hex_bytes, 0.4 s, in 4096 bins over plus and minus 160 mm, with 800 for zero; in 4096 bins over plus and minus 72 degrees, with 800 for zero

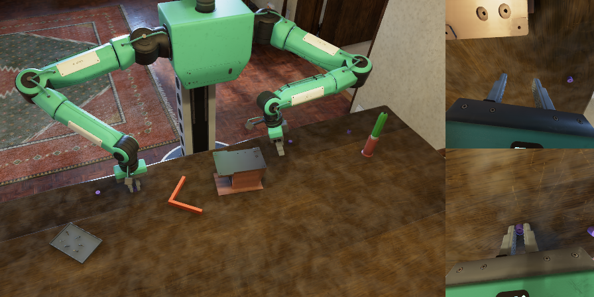R -311 1081 860, 0 100 -1, -93 0 -36, 15. L 244 972 978, 32 94 -11, 8 9 99, 48. Camera 1096, 2 71 71, 100 -2 0

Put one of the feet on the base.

7FF7FB7FD800800800E8B6C3BAF9E382C6F28D7B45
